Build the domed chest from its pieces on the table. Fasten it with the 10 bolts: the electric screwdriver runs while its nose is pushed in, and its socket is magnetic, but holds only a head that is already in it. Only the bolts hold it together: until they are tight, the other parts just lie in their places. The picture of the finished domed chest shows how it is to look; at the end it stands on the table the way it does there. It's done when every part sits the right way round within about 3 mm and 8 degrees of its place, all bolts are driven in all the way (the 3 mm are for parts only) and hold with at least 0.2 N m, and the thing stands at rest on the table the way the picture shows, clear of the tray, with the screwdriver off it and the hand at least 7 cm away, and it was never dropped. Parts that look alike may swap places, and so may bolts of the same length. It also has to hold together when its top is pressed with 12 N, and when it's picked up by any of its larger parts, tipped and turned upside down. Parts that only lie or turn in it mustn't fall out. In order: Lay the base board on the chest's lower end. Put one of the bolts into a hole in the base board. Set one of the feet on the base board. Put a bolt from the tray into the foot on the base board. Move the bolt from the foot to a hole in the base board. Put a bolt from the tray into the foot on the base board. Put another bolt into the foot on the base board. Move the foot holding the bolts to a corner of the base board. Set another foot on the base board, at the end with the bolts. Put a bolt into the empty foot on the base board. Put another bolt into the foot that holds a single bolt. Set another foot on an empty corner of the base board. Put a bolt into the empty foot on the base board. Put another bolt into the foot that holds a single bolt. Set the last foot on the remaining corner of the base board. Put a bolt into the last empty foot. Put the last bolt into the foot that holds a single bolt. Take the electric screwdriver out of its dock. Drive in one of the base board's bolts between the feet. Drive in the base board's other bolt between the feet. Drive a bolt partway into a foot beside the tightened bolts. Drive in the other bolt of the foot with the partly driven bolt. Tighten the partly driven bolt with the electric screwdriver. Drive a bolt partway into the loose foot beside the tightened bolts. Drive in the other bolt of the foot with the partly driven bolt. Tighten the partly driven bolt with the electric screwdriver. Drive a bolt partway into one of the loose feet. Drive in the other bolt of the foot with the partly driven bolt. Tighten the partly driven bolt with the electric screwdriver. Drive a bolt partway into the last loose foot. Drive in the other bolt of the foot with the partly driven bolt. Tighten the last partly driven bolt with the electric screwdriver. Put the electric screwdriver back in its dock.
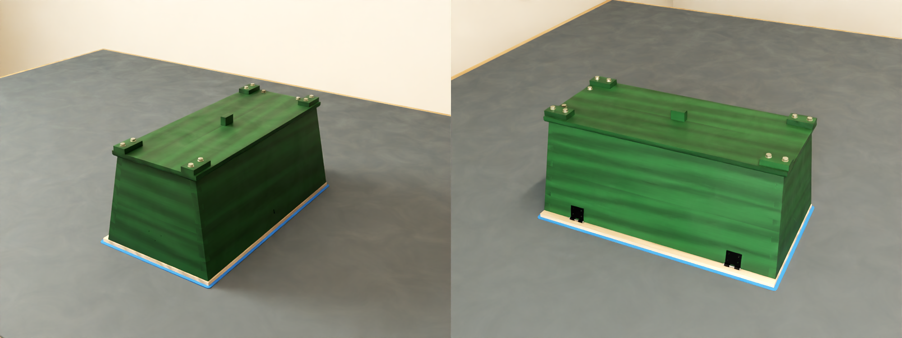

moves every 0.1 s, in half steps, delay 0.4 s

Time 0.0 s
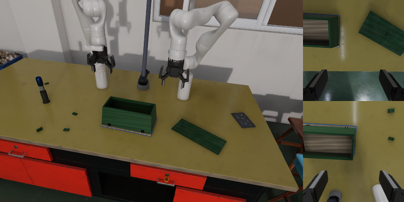C535 R438619483500600499401500517085e400530551 L532621456500600500599500485085e593541504

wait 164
R494490493 L511510500500494500500
R486474486 L524526499500484500500
R473458475 L545546496500470500500
R465448469 L562562496500460500500
R463452469 L575572494500454500500
R473466477 L578574493499452502481
R483484487 L575578494499452502500
R493494495 L574582498500452500500
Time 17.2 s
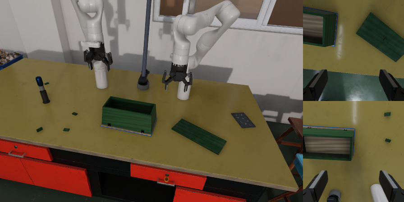C535 R433611478500600499401500517085e398530549 L540630455500600501600500504085e597540507

L569584499500454500500
L570582497498454499500
L570584495497456501500
L570584495497458501500
L566582495500460500500
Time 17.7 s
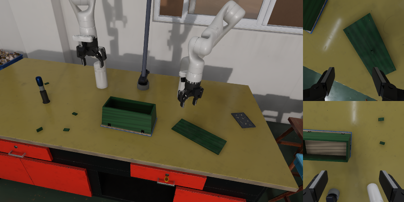C535 R429607475500600499401500517085e397531547 L559651454500600501589500545066e605541510

L557576496500462500500
L541562499498472499500
L524546499498486499500
L507526498
hold
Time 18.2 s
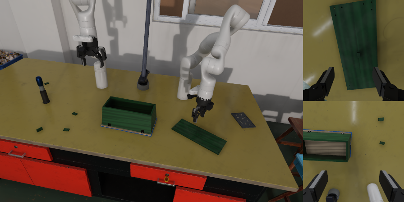C535 R429607475500600499401500517085e398531547 L575670452499600501568500573066e610545508

hold
hold
L500500500
hold
hold
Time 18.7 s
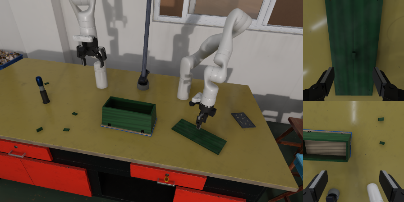C535 R429607475500600499401500517085e398531547 L579679452499600500561500579066e612548504

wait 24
L500502500500498500460
L500518500500498500460
L499536502500500500460
L499550502500502500478
L499554502
L499548502500500500500
L499536502
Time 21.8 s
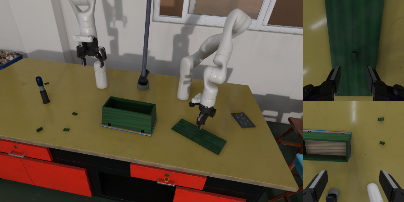C535 R429607475500600499401500517085e398531547 L579683452499600500560500580024e612549502

L500526500e506516483
L501524503
L500516500
L498508499
L500504500
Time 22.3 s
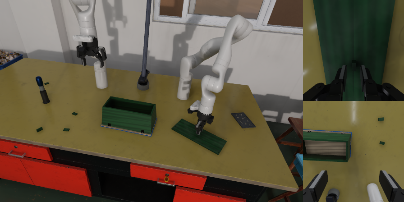C535 R429607475500600499401500517085e398531547 L579693452500600501561500579024e612554495

hold
hold
L500498500500500500476
hold
hold
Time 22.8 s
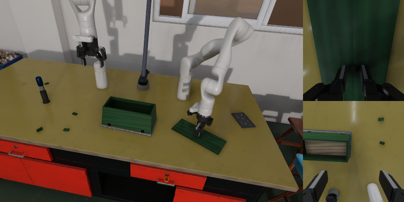C535 R429607475500600499401500517085e398531547 L579696453500600500561500579024e612556493

hold
hold
hold
hold
hold
hold
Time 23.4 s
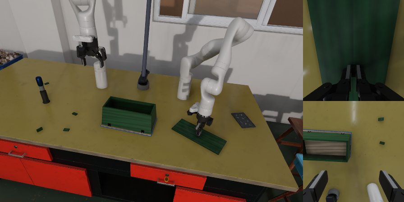C535 R429607475500600499401500517085e398531547 L579696453500600501561500579007e612556493

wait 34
L500492500
L500474500
L494452500
L481438504500498500500
L466428511500496500500
L454418514500494500500
L442414516500492500500
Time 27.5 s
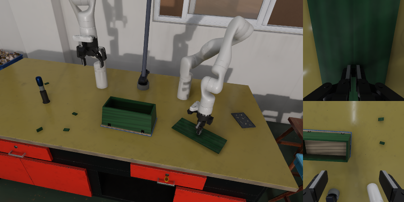C535 R429607475500600499401500517085e398531547 L578691453499600500561500580007e612553496

L433414517502492501500
L425418518502492501500
L421424517500492500500
L414430518500490500500
L411436520502490501500
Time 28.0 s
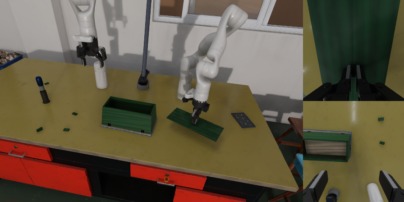C535 R429607475500600499401500517085e398531547 L566670456500600500556500583007e603542507

L408448523502490501500
L403464525500488500500
L396478525500488500500
L393486523500488500500
L395494522500488500500
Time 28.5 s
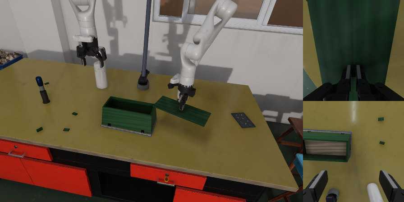C535 R429607475500600499401500517085e398531547 L544653461499600501548500588007e591535513

L392496525499488502500
L394500526499488502500
L393504528499488502500e439516468
L393510528499488502500
L393510528499488502500
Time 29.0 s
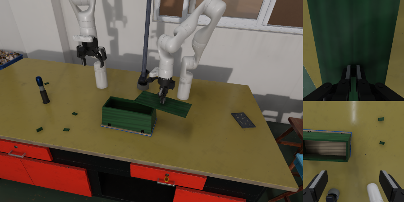C535 R429607475500600499401500517085e398531547 L519650467500600501539499592007e578535510

L396512526500488500500
L397516523500490500500
L412520518499492502500
L437524514499494502500
L465524508499496502500
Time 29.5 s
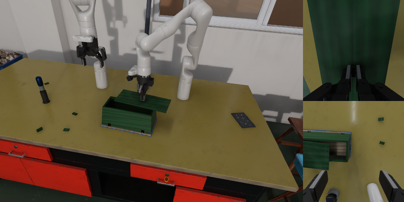C535 R429607475500600499401500517085e398531547 L491652474499600501528499596007e561540502

L486524503499498502500
L496518499
L500512500
L500506500
L500502500
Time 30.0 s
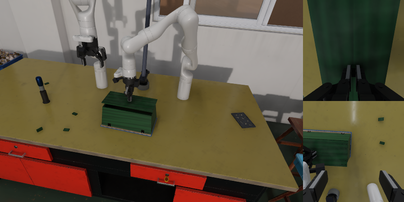C535 R429607475500600499401500517085e398531547 L474658478500600501521499598007e545546497

hold
hold
hold
hold
hold
hold
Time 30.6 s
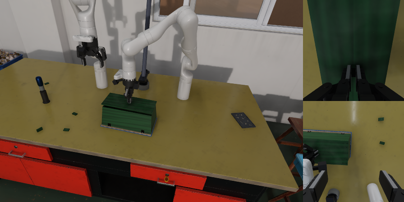C535 R429607475500600499401500517085e398531547 L474660478499600501521500598007e544547496

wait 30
L500502500
L498508499
L498512499
L500510500
L500506500
L500504500
L500504500
L500504500
L500504500
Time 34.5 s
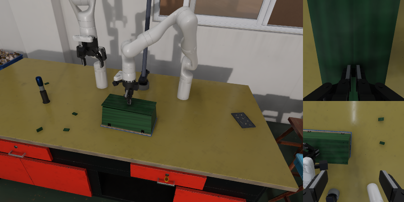C535 R429607475500600499401500517085e398531547 L474662478499600501521499598007e544547495

L502504501
hold
L502502501500500500500
L502504501
hold
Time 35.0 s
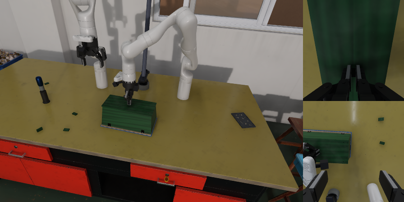C535 R429607475500600499401500517085e398531547 L474663478499600501521500598007e543548495

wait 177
L502502501
L502500501500500500517
hold
hold
L500500500
hold
R491508496500508500500 L500488500500498500500
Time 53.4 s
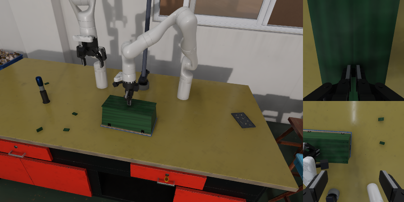C535 R429607475500600499401500517085e398531547 L474664478499600500521500598007e543548495

R475520493500518500500 L502472501
R452538486500534500500 L525460501500484500500
R435550479500548500500 L563464503500462500500
R424558475500556500500 L597474503500446500500
R419562476500558500460 L610482508502438501489e574452558
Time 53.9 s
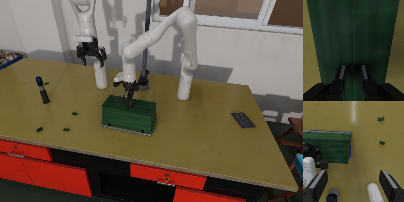C535 R429607475500600499402500518085e397531547 L474663478499600501521500598024e543547496

R417566477500558500460 L616490510502436501500
R417566477498560499460 L616498510500436500500
R419568477498558499472 L615504512500436500500
R421570476498556499500 L614506509500434500500
R421570478500556500500 L613508507501434498500
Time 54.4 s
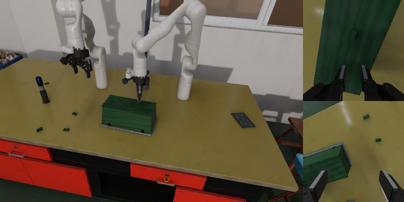C535 R412620469499600500418499557085e394532546 L491655479499600500486500599024e556537507

R422570479499556502500 L612508509501436498500
R425572478499556502500 L612510509500436500500
R426574476497554501500 L612514509500436500500
R426574476498554499500 L612518509500436500500
R426576476500554500500 L612518509500438500500
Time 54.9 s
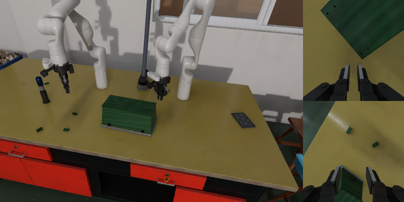C535 R391638463500600500458500591045e388536539 L521656480499600499433500574013e569529525

R426578476499552502500 L612518509500438500500
R425580478499552502500 L612518509501436498500
R425582478497552501500 L614520509501436498500
R427584478498552499500 L616522506500436500500
R434578481498548499500 L616522506500436500500
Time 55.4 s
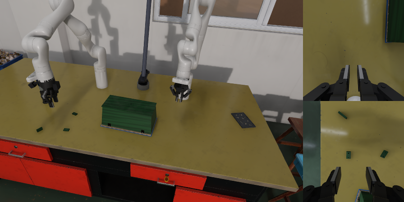C535 R371657457500600501507499600045e381544528 L551660482499600499403499525013e574526537

R440568483499542502500 L614522505501436498500
R456556487499530502500 L613522507501438498500
R477544493497518501500 L613522507501438498500e539510472
R490526498497508501500 L613522507499436497500
L611522506499436497500
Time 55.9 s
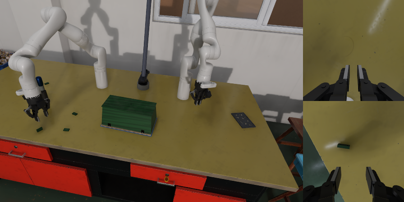C535 R352679452500600501551499586045e373558516 L582666484499600499405499467013e578526538

R500502500 L610522508500436500500
L612522511500436500500
L612524511501436498500
L611526506501438498500
L610524503501438498500
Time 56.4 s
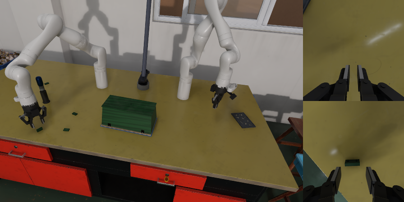C535 R345688451500600500564500577045e369564511 L612671487500600499439499421013e587529531

L607524507501440498500
L585522507498452499500
L555524506498470499500
L526518499499486497500
L509510499501494498500
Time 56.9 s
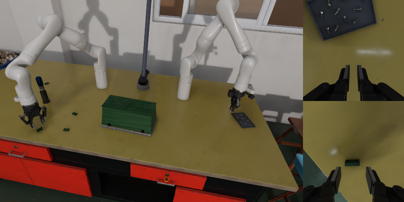C535 R346688451499600500564500577045e370564511 L641678489500600500492500400013e601535520

hold
hold
R500500500 L498500499500502500500
hold
hold
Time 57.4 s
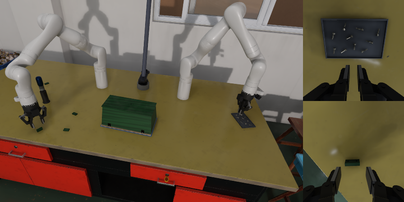C535 R346688450499600500564500577045e370564511 L654683491501600499518499402013e610541515

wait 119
L503502508500504500500
L510508525500510500500
L515520544500516500500
L521532557500524500500
L521538553500522500500
